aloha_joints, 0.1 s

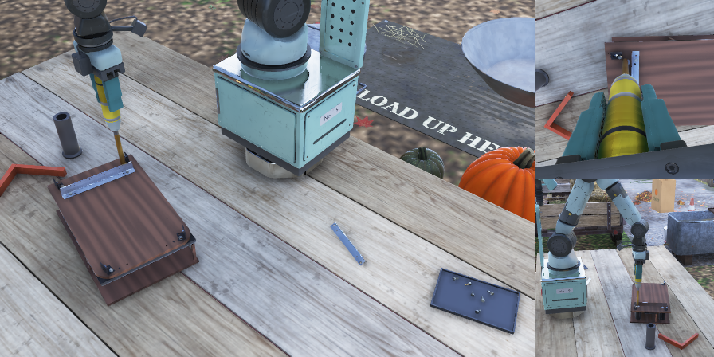R joints 17 18 -7 126 3 36 -21, 338 -172 250, -1 0 -100, 9 100 0, 34. Camera 835 708 871, -56 -51 -66, -67 75 -1
[0.292, 0.320, -0.120, 2.206, 0.059, 0.625, -0.360, 0.36]

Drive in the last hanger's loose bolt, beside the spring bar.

[0.304, 0.315, -0.123, 2.214, 0.059, 0.621, -0.375, 0.00]
